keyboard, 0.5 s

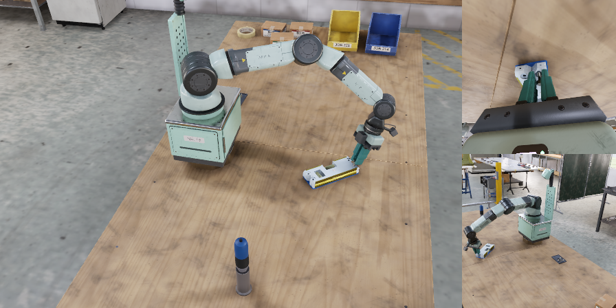R 400 1131 1275, -32 94 -13, 39 1 -92, 14. Camera 1183, -3 65 76, 100 5 0

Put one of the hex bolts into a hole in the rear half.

> a1 f4 w2 x13
